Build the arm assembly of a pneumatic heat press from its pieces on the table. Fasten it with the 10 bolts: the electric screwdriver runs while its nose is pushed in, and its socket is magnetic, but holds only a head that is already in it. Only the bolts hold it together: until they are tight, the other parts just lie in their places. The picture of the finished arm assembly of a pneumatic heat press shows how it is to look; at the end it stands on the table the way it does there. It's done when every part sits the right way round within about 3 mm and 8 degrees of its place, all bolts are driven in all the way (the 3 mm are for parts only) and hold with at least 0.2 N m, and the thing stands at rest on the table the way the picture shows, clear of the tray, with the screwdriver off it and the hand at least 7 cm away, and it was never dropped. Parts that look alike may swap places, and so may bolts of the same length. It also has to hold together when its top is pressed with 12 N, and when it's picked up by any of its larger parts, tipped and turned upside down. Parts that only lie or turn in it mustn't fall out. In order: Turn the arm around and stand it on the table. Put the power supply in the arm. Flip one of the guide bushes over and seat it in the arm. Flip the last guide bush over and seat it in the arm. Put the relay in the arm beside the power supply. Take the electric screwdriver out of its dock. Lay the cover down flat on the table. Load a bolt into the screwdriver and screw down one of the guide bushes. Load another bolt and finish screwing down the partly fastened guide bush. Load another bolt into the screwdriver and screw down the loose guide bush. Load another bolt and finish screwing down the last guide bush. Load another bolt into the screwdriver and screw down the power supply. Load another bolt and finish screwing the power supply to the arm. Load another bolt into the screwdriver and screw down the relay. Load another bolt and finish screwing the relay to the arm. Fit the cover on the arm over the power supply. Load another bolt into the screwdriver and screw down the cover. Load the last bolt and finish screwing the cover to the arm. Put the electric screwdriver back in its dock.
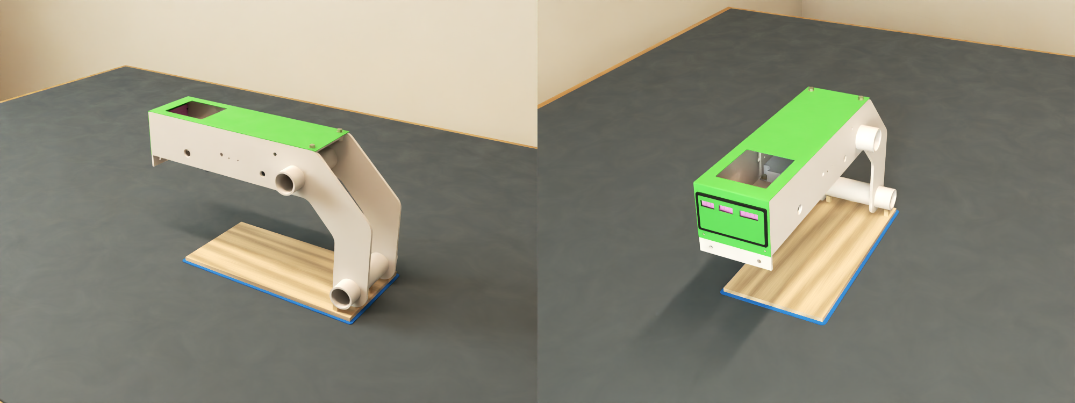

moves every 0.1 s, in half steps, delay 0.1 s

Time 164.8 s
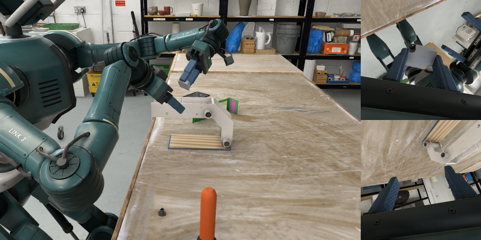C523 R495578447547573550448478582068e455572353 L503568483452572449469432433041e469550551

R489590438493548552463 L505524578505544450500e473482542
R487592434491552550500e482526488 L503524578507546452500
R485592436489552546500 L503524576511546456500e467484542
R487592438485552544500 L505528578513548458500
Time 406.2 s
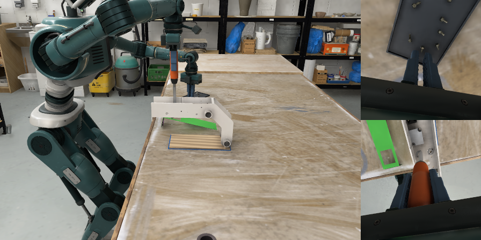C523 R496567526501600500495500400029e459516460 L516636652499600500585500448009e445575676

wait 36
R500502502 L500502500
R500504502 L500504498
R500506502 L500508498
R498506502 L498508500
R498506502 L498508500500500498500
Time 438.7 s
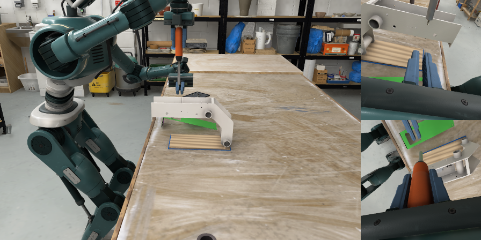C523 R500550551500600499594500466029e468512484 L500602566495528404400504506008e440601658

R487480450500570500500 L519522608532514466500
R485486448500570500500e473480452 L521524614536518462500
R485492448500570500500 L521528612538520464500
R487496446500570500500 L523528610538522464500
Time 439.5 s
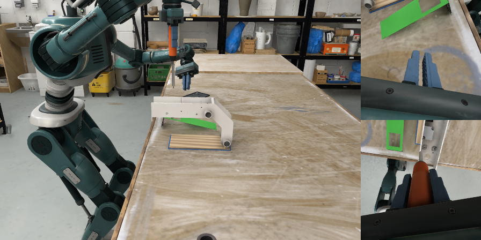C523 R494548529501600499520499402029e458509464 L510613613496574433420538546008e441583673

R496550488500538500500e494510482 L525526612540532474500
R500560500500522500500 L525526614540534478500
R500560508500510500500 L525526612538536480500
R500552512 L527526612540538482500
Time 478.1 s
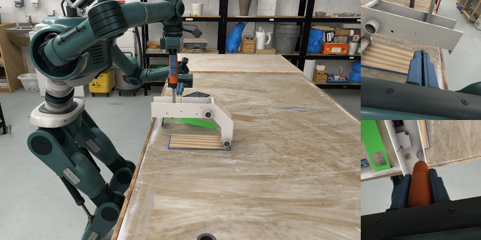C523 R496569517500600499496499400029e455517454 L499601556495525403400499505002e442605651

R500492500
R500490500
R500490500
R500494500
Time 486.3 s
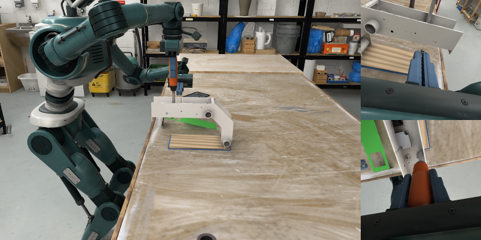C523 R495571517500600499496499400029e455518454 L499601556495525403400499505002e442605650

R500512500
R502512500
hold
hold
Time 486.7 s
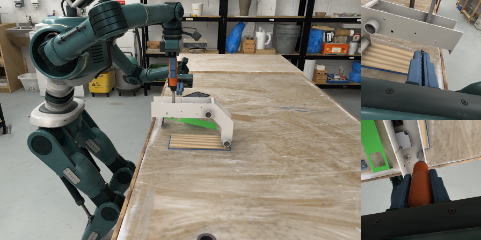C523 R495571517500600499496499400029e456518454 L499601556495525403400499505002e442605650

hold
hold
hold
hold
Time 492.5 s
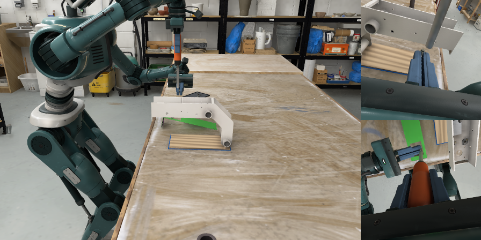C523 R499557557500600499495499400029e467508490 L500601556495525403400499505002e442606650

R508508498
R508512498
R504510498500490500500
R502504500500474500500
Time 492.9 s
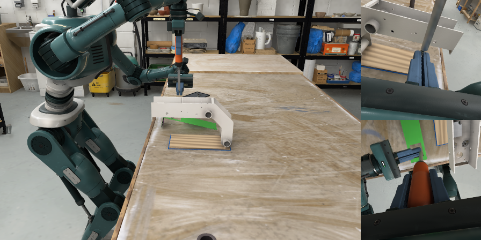C523 R500559556500600499498499400029e467509489 L500601556495525403400499505002e442606651

R500502502500456500500
R500500502500444500500e504506498
R498500500500438500500
R498498498500438500500
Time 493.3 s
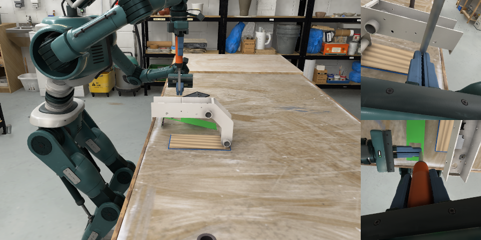C523 R500559557501600499535499406029e468511489 L500600556495524403400499505001e442605650

R500500498500436500500
R502500498500436500500 L500500502
R502498500500436500500
R502498502498436500500
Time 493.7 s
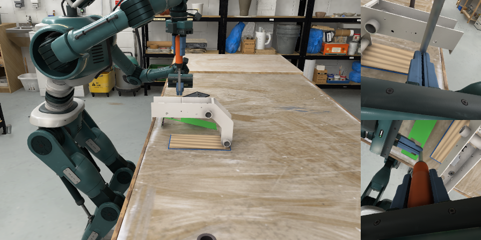C523 R501559557501600500573499432029e470514488 L500601557496525403400499504001e442605651

R500498502498436500500
R498500502498436498500
R498500500500436498500
R498500500500436500500
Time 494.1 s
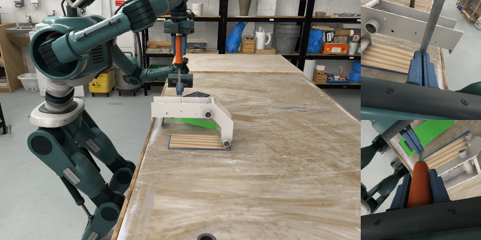C523 R500559557501600499596498473029e471516489 L500601557495525403400499504001e442605651

R500500500500446500500
R500500500500460500500
R500500500500476500500
hold
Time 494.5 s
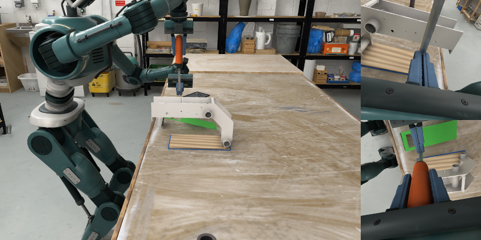C523 R500560557501600499600499503029e472518489 L499601557495525403400499504001e442605651

hold
hold
hold
hold
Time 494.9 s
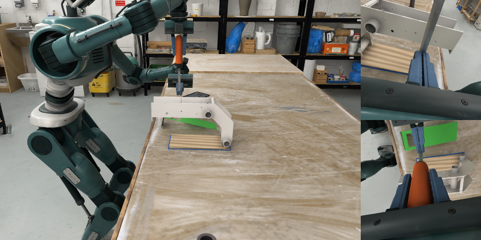C523 R500560557501600499600499504029e472518489 L499601557495525403400499505001e442605651

hold
hold
hold
hold
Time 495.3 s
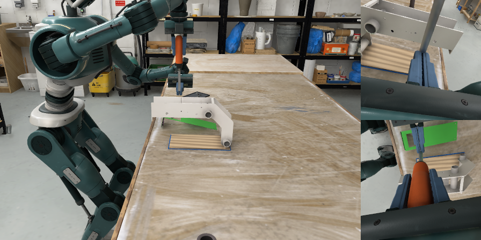C523 R500560557501600499600499504029e472518489 L499601557495525403400499505001e442605651

hold
hold
hold
hold
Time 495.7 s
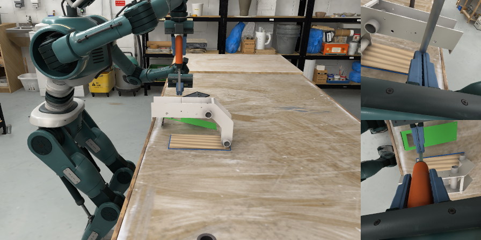C523 R500560557501600499600499504029e472518489 L499601557495525403400499505001e442605651

hold
hold
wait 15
L500500500498500500514
L500500500498500500507
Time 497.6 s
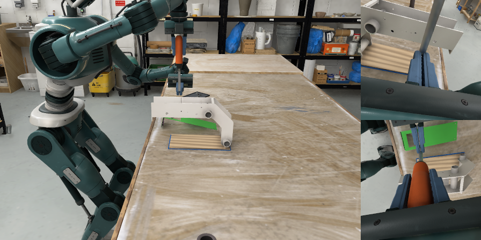C523 R500560557501600499600499504029e472518489 L499601557495524403400499505006e442605651

L500500500500500500500
R500494500
R500486500500502500500
R498474496500512500500 L500502504
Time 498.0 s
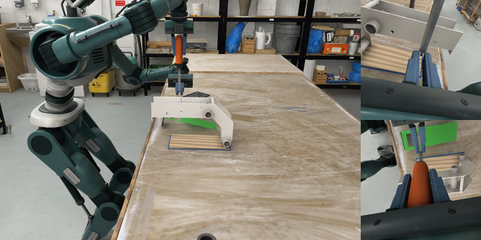C523 R500559557501600499600499503029e472518489 L500601557495524403400499505007e442605650

R496464490500524500500 L500502510
R494458478500538500500e482470486 L500504520502498504500
R492456466502552500500 L502508532504498508500
R490460454500562500500 L504510544508494520500
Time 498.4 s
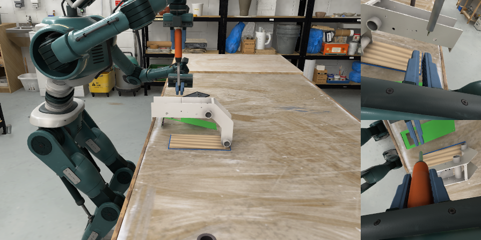C523 R499551553501600500597499477029e469513486 L500602561496525403400496504007e441605653

R489468446500568500500 L507512554512488534500
R487476442500570500500 L509514558518484546500
R487482438500570500500 L511514556519480552500
R487490436500570500500 L513512556521476558500
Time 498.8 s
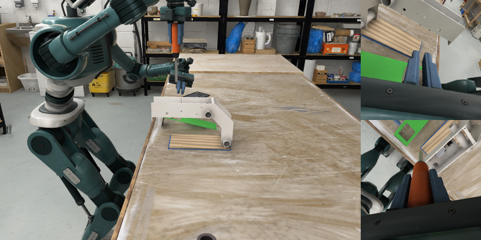C523 R497546541501600499574499433029e463509476 L501604572497535406406467491007e440599661

R489496434500570500500 L513514558523472558500
R489502438500570500500e467490446 L513514558523470558500
R487508442500570500500 L513514556521468556500
R489520450500566500500 L515514558521466556500
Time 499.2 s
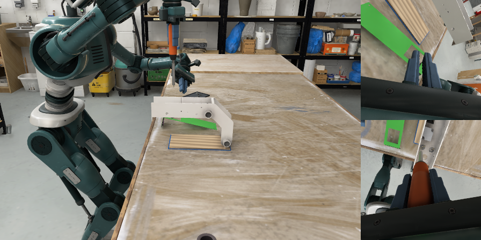C523 R494546527501600499531499405029e457507464 L504606585499549413433435465007e440591668

R490534458500558500500 L515514558521464554500
R494548470500544500500 L515512558521460552500
R496558484500530500500 L513512556519458550500
R498562492500516502500 L513512556519458550500
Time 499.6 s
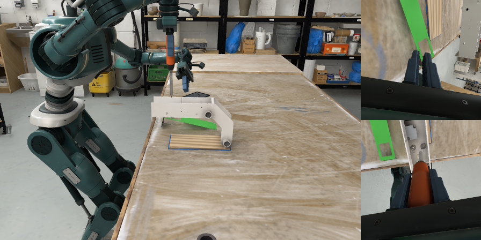C523 R493556520501600499498499400029e454511457 L507609596501561421474424440007e440584673

R500558498 L515514556519456548500
R500546498 L517512556522454546500e504482510
R500530498e500506496 L517512556520452544500
R500514500 L517512558520450542500
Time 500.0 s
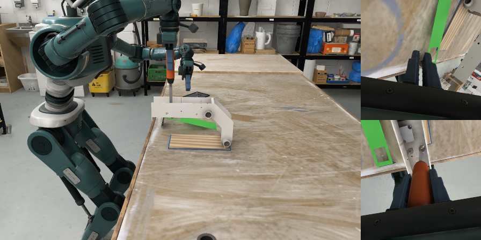C523 R493566520500600499495499400029e455515455 L511611608503573431522433430007e441580675

L517514560520448542500
L515516558518446540500
L517514558518446536500
L517514558520444534500
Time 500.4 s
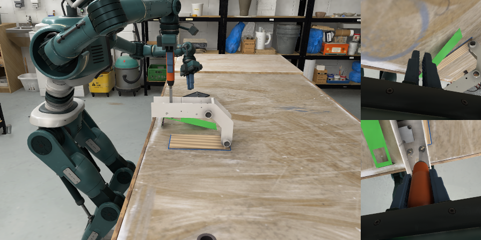C523 R493567520500600499496499400029e455515455 L515614620504582443565455439007e442576677

L517516556518444532500
L517516556518442530500
L517516556518440528500
L515516556518438526500
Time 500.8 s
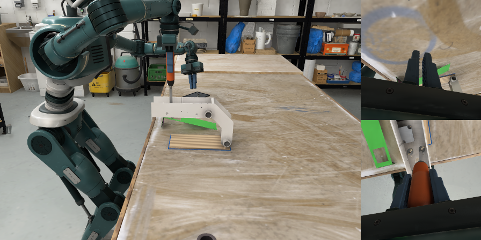C523 R493567520500600499496499400029e455515455 L519617632506590457593479469007e443573677

L515518558518438524500
L517520558516438522500
L517522558516436518500
L517524554516436516500
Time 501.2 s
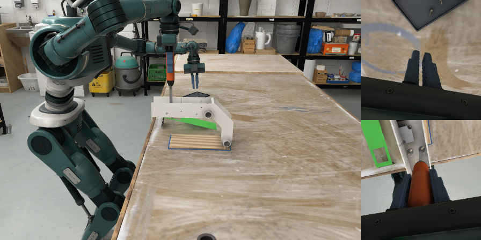C523 R493567520500600499496499400029e455515455 L523622644508595471599496513007e445572677

L519524552518434514500
L518530546516438512500
L516534538514444508500
L512538526510456506500
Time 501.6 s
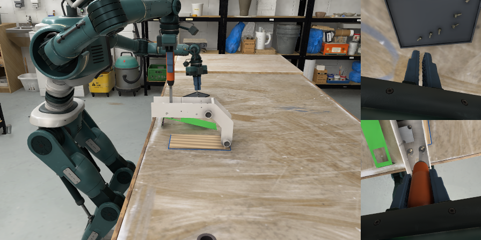C523 R493567520500600499496499400029e455515455 L527628655508599486583501555007e448573675

L508538516508468502500
L506532508506482500500
L502522502
L500512500
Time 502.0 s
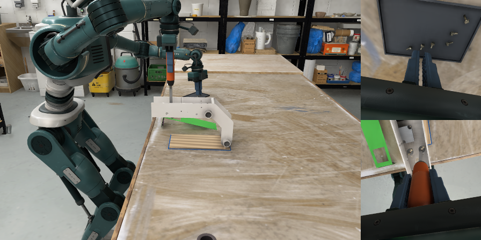C523 R493567520500600499496499400029e455515455 L529635657509599491574499567007e449575673

L500506498500500500500
hold
hold
hold
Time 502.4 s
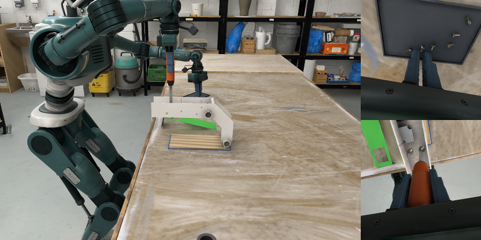C523 R493567520500600499496499400029e455515455 L529636657509599491574499567007e449575673

hold
hold
hold
hold
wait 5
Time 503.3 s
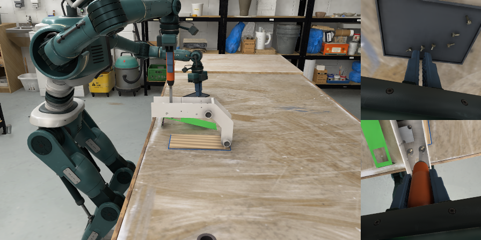C523 R493567520500600499496499400029e455515455 L529636657509599491574499567007e449575673

hold
hold
hold
hold
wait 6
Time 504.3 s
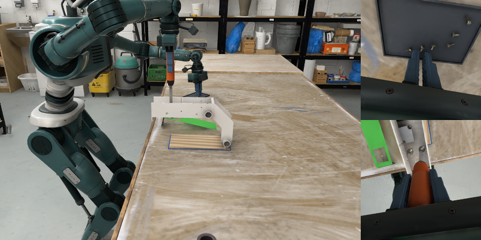C523 R493567520500600499496499400029e455515455 L529636657509599491574499567007e449575673

hold
hold
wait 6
R500500500 L500502500
R500502500 L500504500
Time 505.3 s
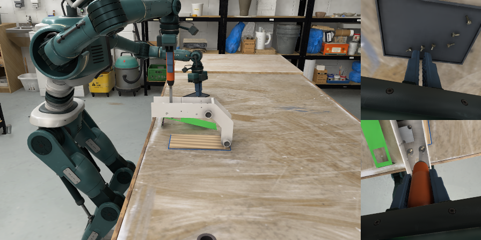C523 R493567520500600499496499400029e455515455 L529636657509599491574499567007e449575673

R500506502 L500506500
R500506502 L500508500
R500506500 L500508500498498500500
R502504500 L500508498
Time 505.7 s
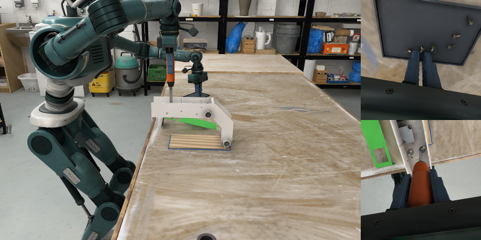C523 R493569520500600499496499400029e455515455 L529637657509599491574500568007e449576672

L500508498
L500508498
R500498502500502498500 L500506500
R498498502 L500504500
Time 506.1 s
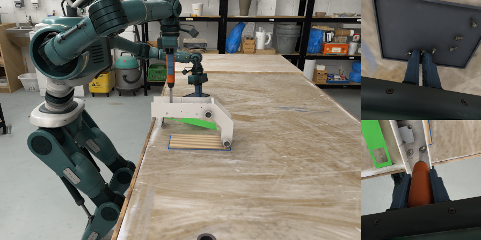C523 R493569520500600499495499400029e455515455 L529639657509599490573500568007e449576672

R498498500
R498498498 L500502500
R500498498
R502498498
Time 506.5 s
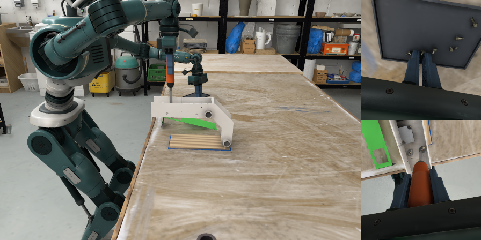C523 R492569520501600500495500400029e455515455 L529639657509599490573500568007e449577672

R504500498
R504502500
R502502502
R500500502
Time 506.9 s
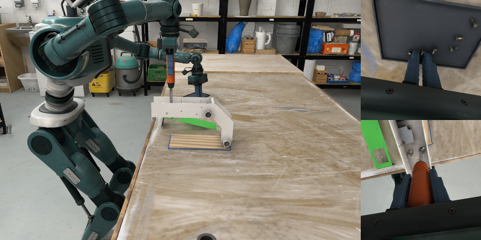C523 R493569520500600499495499400029e455516455 L529639657509599490573500568007e449577672

hold
hold
hold
hold
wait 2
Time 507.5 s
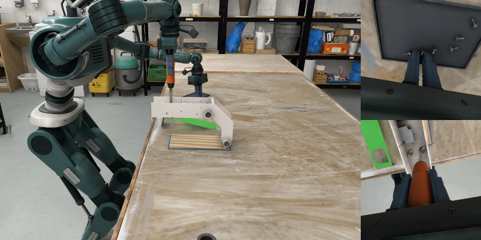C523 R493569520500600499495499400029e455516455 L529639657509599490573500568007e449577672

hold
hold
hold
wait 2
R500500500
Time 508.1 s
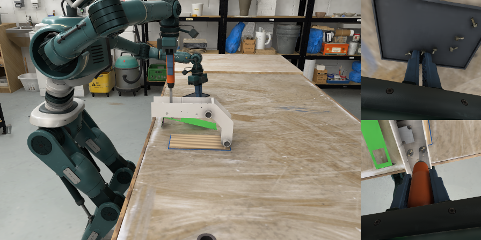C523 R493569520500600499495499400029e455516455 L529639657509599490573500568007e449577672

R500502500
R500506500
R502508500 L502502500500500500493
R502510500
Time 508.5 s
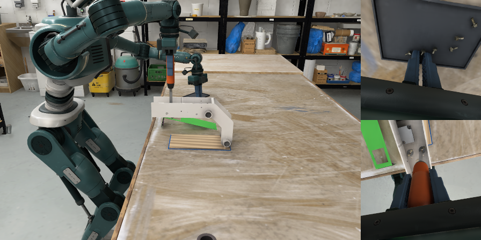C523 R493570520500600499495499400029e455516455 L529639657509599490573500568004e449577672

R502512500
hold
R502510500
L500500500
